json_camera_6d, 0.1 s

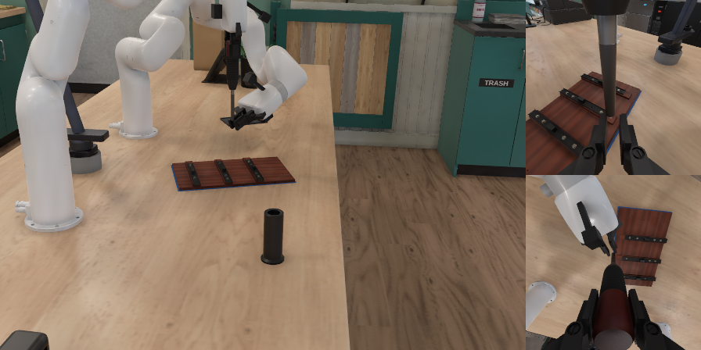R -83 -346 1595, -2 93 36, 33 35 -88, 34. L -71 -157 1691, -66 57 -48, -71 -27 66, 14. Camera 593, 2 -93 -37
{"right": {"position": [-0.083, -0.346, 1.595], "rotation": [0.945, -0.103, 0.311, 0.327, 0.350, -0.878], "gripper": 0.034}, "left": {"position": [-0.071, -0.157, 1.691], "rotation": [-0.245, -0.776, -0.581, -0.706, -0.269, 0.656], "gripper": 0.014}}

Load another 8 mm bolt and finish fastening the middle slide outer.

{"right": {"position": [-0.083, -0.347, 1.595], "rotation": [0.945, -0.103, 0.311, 0.327, 0.350, -0.878], "gripper": 0.000}, "left": {"position": [-0.069, -0.158, 1.694], "rotation": [-0.245, -0.776, -0.581, -0.706, -0.269, 0.656], "gripper": 0.014}}
